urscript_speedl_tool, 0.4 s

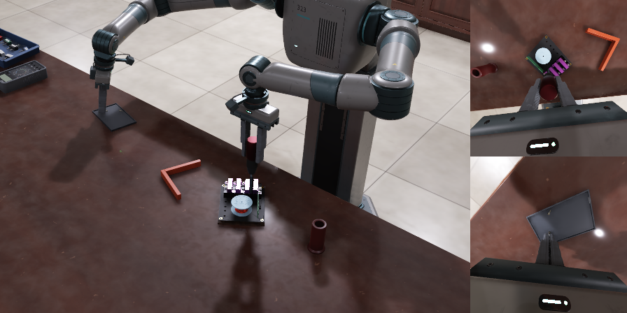R -438 1195 1881, -14 99 -1, 8 0 -100, 2. L 72 1045 1422, 0 100 -1, -78 1 62, 37. Base. Camera 1217, 1 60 80, 100 -2 0

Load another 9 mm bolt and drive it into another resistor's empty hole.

speedl(in_tool([0.048, 0.058, -0.073, -0.08, 0.24, 0.14]), a=5) # right
rq_move(254) # right
speedl(in_tool([-0.001, -0.002, -0.105, 0.00, 0.00, 0.00]), a=5) # left
rq_move(200) # left
set_base([0.000, 0.000, 0.000])
